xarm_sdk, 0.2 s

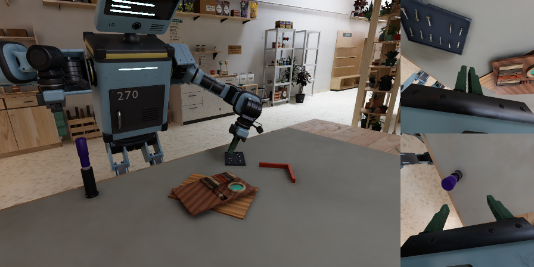R 338 -331 282, 0 0 -100, 100 -7 0, 85. L 440 275 83, -24 -33 -91, 82 -58 -1, 6. Base. Camera 1143 -336 472, -80 51 -31, 55 83 -3
right.set_servo_cartesian([337.9, -330.9, 282.0, -179.8, 0.0, 85.9])
right.set_gripper_position(658)
left.set_servo_cartesian([439.7, 275.2, 83.2, -179.6, 23.8, 54.9])
left.set_gripper_position(48)
base.move(0.0, 0.0, 0.0)

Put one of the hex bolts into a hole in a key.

right.set_servo_cartesian([337.8, -330.8, 281.9, -179.8, 0.0, 85.9])
left.set_servo_cartesian([454.0, 233.8, 88.6, -179.8, 10.8, 54.8])
left.set_gripper_position(1)
base.move(0.0, 0.1, 0.0)
